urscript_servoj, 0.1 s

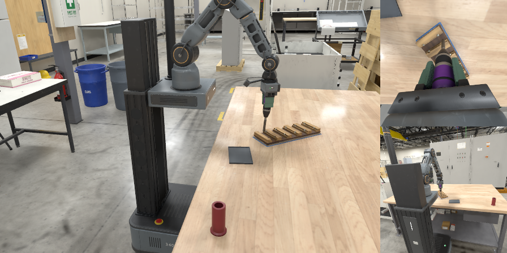R joints 6 33 117 0 30 -21, 460 -43 171, 0 0 -100, -26 97 0, 36. Torso joints 584. Base. Camera 436 -1422 616, -23 90 -38, 97 24 -3
servoj([0.1091, 0.5744, 2.0362, 0.0038, 0.5295, -0.3746])
rq_move(158)
set_torso([0.584])
set_base([0.000, 0.000, 0.0000])

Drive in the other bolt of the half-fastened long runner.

servoj([0.1090, 0.5544, 2.0378, 0.0046, 0.5482, -0.3750])
rq_move(187)
set_base([0.000, 0.000, 0.0005])
